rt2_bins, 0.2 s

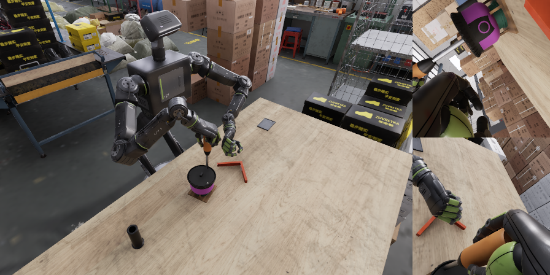R 474 -146 262, -1 2 -100, 64 77 1, 28, tips 15 24 124, 24 67 125, 7 67 125, -10 43 56, -21 41 51. L 540 1 138, 97 -17 -14, 17 98 -2, 2, tips 17 -35 106, 18 -60 108, 6 -44 74, -10 -40 66, -21 -39 59. Base. Camera 950 -672 884, -52 57 -64, 74 67 -1

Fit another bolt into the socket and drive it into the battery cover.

0 128 128 128 128 128 128 220 128 128 128 128 128 128 128 128 128 128 128 128 128 128 128 128 128 128 128 128 128 249 128 128 128 128 128 128 128 128 128 128 128 128 128 128 128 128 128 128
